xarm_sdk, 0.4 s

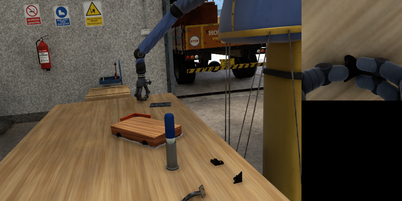R 533 -805 765, 0 -1 -100, 69 72 0, 10, tips 0 -16 156, 15 16 160, -15 16 160. Base. Camera 697 1206 1222, -11 -97 -23, -99 13 -8
arm.set_servo_cartesian([533.4, -804.8, 764.6, -179.9, 0.3, 136.1])
arm.set_gripper_position(58)
arm.move_thumb(0.0, -16.5, 155.7)
arm.move_index(15.2, 16.4, 159.7)
arm.move_middle(-15.2, 16.5, 159.6)
base.move(0.0, 0.0, 0.0)

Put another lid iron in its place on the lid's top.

arm.set_servo_cartesian([533.8, -804.6, 766.0, -179.8, 0.2, 136.1])
arm.set_gripper_position(0)
arm.move_thumb(0.0, -7.5, 152.7)
arm.move_index(15.2, 5.5, 154.2)
arm.move_middle(-15.2, 4.5, 153.6)
